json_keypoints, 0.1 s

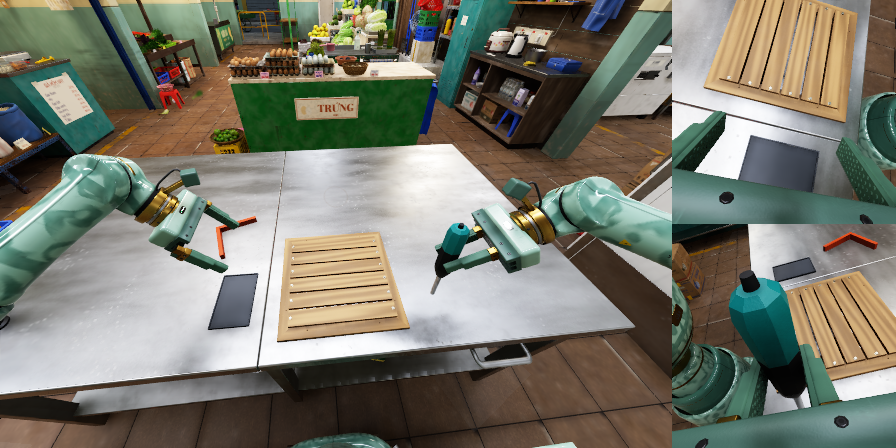R 401 -241 218, 3 83 -55, 100 -4 0, 32. L 498 193 193, 1 -59 -81, -100 -3 1, 110. Base. Head -6 45. Camera 170 -8 561, 70 -7 -71, -10 -100 0
{"right": {"points": [397.6, -341.0, 284.7, 375.1, -240.1, 218.4, 427.0, -242.1, 218.2]}, "left": {"points": [496.7, 263.8, 290.0, 433.1, 191.3, 193.4, 563.0, 194.8, 192.7]}, "base": [0.0, 0.0, 0.000], "head": [-0.099, 0.786]}

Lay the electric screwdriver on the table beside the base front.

{"right": {"points": [401.2, -337.7, 281.8, 383.6, -251.5, 197.6, 425.4, -253.1, 197.6]}, "left": {"points": [496.5, 263.9, 290.1, 433.0, 191.4, 193.5, 562.9, 194.9, 192.8]}, "base": [0.0, -0.1, 0.000]}
